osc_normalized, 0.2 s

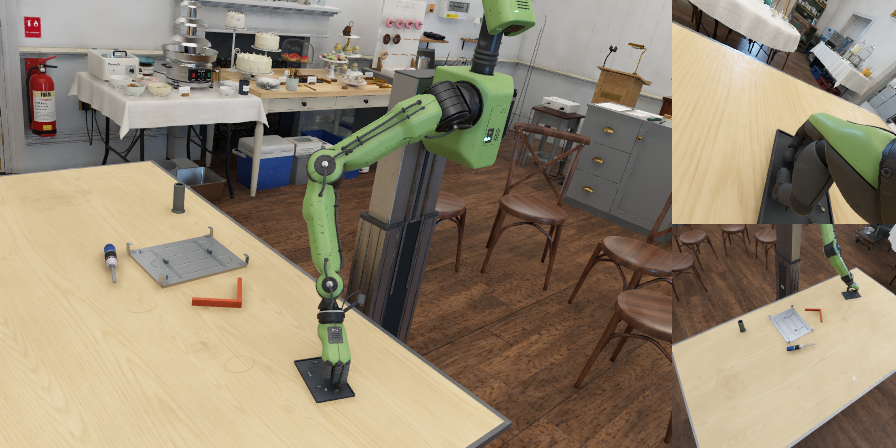R 201 -553 760, 2 3 -100, 85 -52 0, 3, tips 17 34 106, 18 60 108, 6 43 74, -10 40 66. Base. Camera 920 -1434 1657, -61 68 -40, 69 71 15

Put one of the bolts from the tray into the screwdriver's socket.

[-0.002, 0.007, -0.010, 0.000, 0.000, 0.000, 0.94, 0.000, 0.000, 0.000, 0.000, 0.000, 0.000, 0.000, 0.000, 0.000, 0.000, 0.000, 0.000, 0.000, 0.000, 0.000]
